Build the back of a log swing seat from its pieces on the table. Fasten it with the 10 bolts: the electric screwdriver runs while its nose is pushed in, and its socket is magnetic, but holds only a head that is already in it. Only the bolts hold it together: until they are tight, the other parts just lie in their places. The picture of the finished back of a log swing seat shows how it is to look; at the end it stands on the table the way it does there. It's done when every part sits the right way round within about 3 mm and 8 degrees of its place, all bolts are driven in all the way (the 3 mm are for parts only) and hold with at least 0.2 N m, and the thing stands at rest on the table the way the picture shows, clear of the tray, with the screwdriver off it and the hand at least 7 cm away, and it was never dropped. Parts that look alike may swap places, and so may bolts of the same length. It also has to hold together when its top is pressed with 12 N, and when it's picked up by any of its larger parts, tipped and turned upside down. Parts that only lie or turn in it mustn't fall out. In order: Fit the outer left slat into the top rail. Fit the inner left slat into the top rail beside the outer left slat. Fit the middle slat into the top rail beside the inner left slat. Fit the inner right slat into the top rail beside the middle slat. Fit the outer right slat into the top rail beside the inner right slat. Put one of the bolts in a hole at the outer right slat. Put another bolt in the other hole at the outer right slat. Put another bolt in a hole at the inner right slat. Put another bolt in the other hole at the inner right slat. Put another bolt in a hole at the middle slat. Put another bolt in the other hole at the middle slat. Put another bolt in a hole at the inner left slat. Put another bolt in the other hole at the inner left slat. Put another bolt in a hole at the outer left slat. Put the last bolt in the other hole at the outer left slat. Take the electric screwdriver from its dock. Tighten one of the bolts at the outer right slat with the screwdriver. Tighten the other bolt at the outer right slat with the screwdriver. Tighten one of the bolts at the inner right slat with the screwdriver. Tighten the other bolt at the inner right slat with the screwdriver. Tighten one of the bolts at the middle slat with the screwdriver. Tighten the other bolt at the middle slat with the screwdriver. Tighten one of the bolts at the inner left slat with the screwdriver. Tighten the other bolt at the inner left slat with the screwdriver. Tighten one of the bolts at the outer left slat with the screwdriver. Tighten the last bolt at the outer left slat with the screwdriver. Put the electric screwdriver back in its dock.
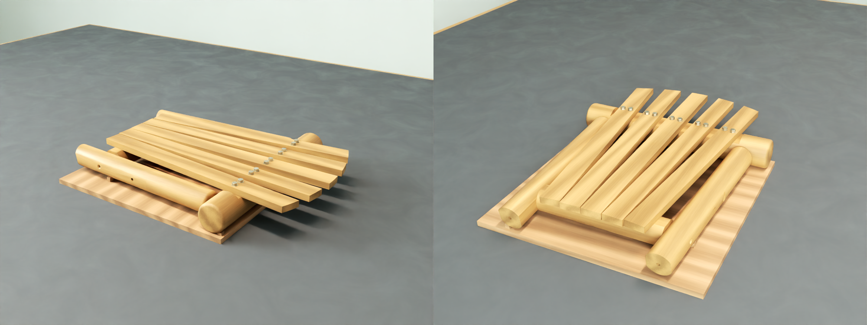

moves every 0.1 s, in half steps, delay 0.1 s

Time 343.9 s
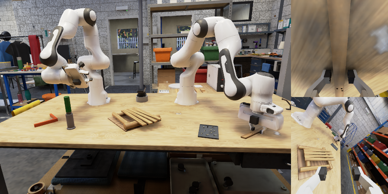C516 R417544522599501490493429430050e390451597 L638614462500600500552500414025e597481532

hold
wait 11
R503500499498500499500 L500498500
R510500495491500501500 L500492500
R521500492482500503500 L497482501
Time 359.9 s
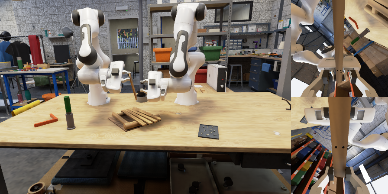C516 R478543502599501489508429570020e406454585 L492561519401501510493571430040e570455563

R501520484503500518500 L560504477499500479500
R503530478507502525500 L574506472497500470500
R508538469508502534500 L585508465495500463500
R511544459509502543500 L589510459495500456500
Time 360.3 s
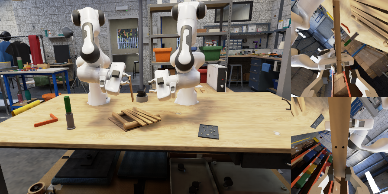C516 R478549498598516489520428567020e407454584 L506562514402519510506570429040e572452570

R514550456510502547500 L591510458494500454500
R514554456509502549500 L589508458495502452500
R514554456509504549500 L593508454495502450500
R514554458509504549500 L595506455495500450540
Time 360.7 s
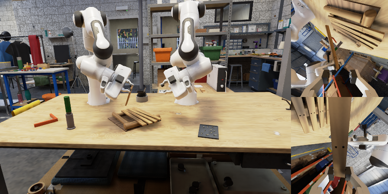C516 R481559489587549491544435562020e411457579 L526564505414550509528561426040e573450580

R515556461507504549500 L596508456495500452500
R514556463507506549500 L596508456495500452500
R511560466507506549500 L596510458495502450500
R512562470505506548500 L596508456495502450500
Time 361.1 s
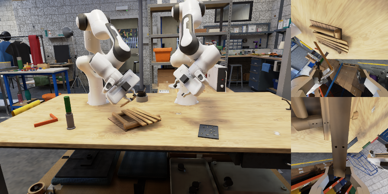C516 R484571480563577493567450556020e418462572 L547566496437577506548545425077e574449583

R508566475505506548500e561540480 L594510457495500452500
R507566479505504550500 L593512459493500451500
R502568482505504548500 L591516460495500452500
R503564484504504546500 L588516457496500454500
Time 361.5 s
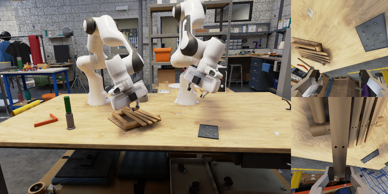C516 R485585475532595496582474551020e430471566 L567568487468595503559523423080e575450581

R502556488503504541500 L578516462497500459500
R502546494503504535500 L564514470497500465500
R499534497503504524500 L545510477495502475500
R501524498501502515500 L530508485497502484500
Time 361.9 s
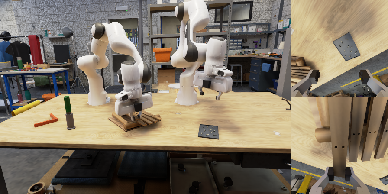C516 R486596473505600498588496548020e442481564 L583571479494600501563504423080e578451575

L513504492499500491500
L503502497
R500498500500500500500
hold
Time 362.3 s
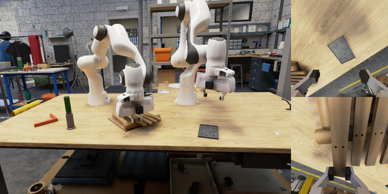C516 R486598472501600499588500547020e445484564 L586572478500600500563500423080e579451573

L500500500
hold
R500500500
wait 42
R500504500
R500508500
R502514501
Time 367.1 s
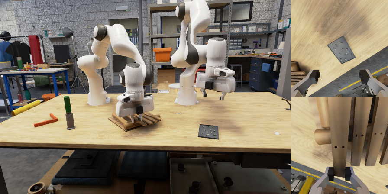C516 R486598472500600499588500547020e445484564 L586572478500600500563500422080e579451573

R502516501502498501500
R500518500
R500514500
R500508500
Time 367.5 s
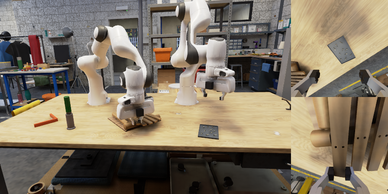C516 R486602472500600500588500548020e446486563 L586572478500600500563500422080e579451573

hold
hold
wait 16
R499502502
R500504506
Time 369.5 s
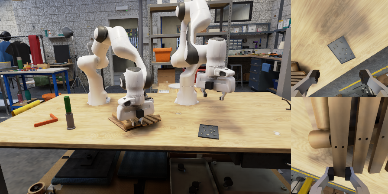C516 R486603472500600500588500548020e446487562 L586572478500600500563500422080e579451573

R499506508
R500506506
R499506502
R499506502
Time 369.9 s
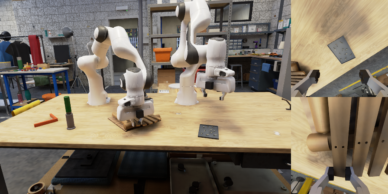C516 R486604474500600500588500548020e446487563 L586572478500600500563500422080e579451573

hold
R500502500
hold
R500500500500500500514
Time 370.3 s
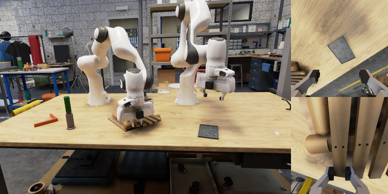C516 R486605474500600500588500548020e446487562 L586572478500600500563500422080e579451573

R500500500500500500505
hold
hold
hold
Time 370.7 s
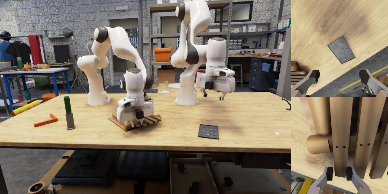C516 R486605474500600500588500548025e446487562 L586572478500600500563500422080e579451573

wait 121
L498502499501500498500
L496506494502502494500
R500498500 L492514487504504489500
R502490501 L487522477508508482500
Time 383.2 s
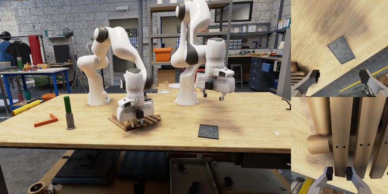C516 R486605474500600500588500548025e446487562 L585572477502600500563499422080e579452572

R501482503 L481532469512512477500
R498472506 L473542460516514470500
R492462512 L471552453519516462460
R485448520 L470558450520518458460
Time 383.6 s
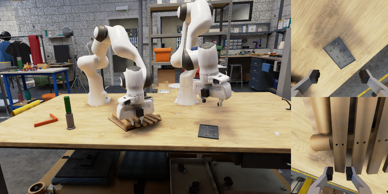C516 R486601475500600500588500548025e445485564 L581579471519598508556496417080e581456559

R477442532e481448540 L471564453522518457460
R467438544 L476568458524518457460
R459438556 L483568467524516459464
R445438558 L488558477519514466500
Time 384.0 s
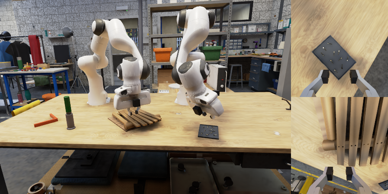C516 R481589481500600500588500548025e441474571 L576592461549585519543495410039e575471538

R436442561 L488548484515512473500e472564451
R425448557 L493534489513508481500
R417454555 L495524496508504488500
R410460551 L499510497
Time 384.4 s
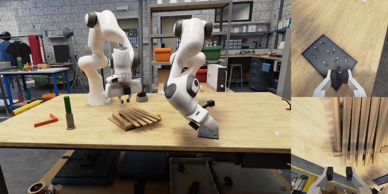C516 R468577494501600499588500548025e427460583 L574603457567570525536499407013e569485527

R409464546 L500504500501502498500
R405468541
R400470535502500501525 L499500502500500500500
R397476532
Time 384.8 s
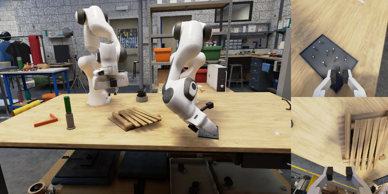C516 R448569504501600499588500548025e408452593 L573604456569568525534500406013e568487526

R395482527502502501540
R394486522501502503540
R391488517e436500540
R391494513500500500500
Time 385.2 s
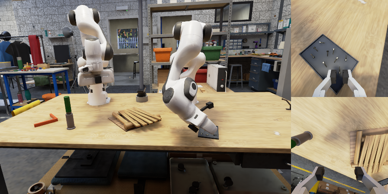C516 R426565510501600499588500547068e392449603 L574604457569568525535500406013e568487526

R389500506
R389508500
R389510491
R392514484
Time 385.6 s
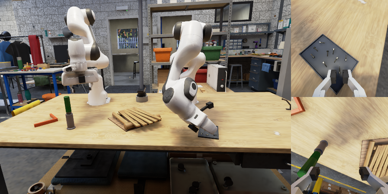C516 R403564512501600499588499548080e383450610 L574604457569568525535500406013e568487526

R397516475
R401520468
R408520466
R424518467
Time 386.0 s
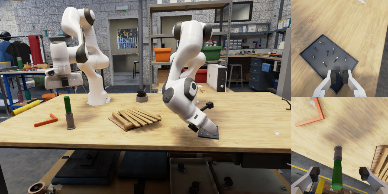C516 R381568507501600500588499548080e385450604 L573604457569568525535500406013e568487526

R442516471
R461512477
R476508484
R488504492
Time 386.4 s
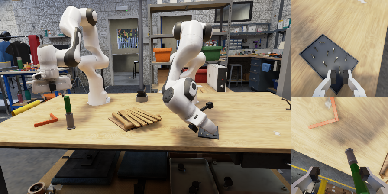C516 R368571501501600500588499548080e393451593 L573604457569568525535500406013e568487526

R495502496
hold
hold
hold
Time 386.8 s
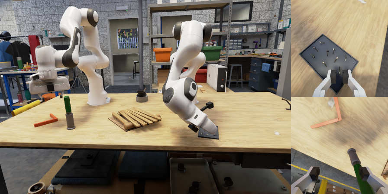C516 R366572500500600499588500547080e395452591 L574604457569568525535500406013e568487526

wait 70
L501504498500498500500
L501512498
L502522501500496500500
L502528501500494500500
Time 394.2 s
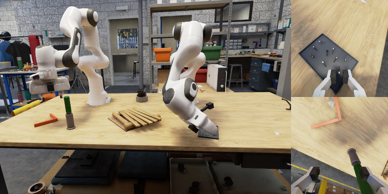C516 R366572500500600499588500548080e395452591 L574605456569568526536500407013e568488525

L502524501
L502518501
L500512500
L500506500
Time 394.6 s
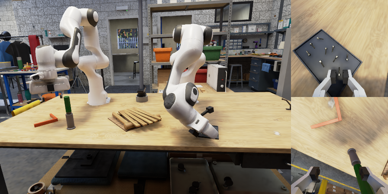C516 R366572500500600499588500547080e395452591 L574610457568568528538500408013e568491523

hold
L500500500500500500488
hold
hold
hold
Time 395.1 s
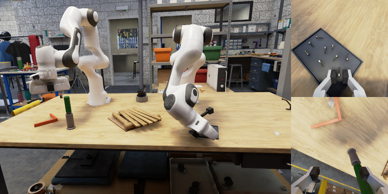C516 R366572500500600499588500547080e395452591 L574611456568568528538500408007e568492523

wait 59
L500496500
L499490502
L498480508501500503500
L493472515502502507500
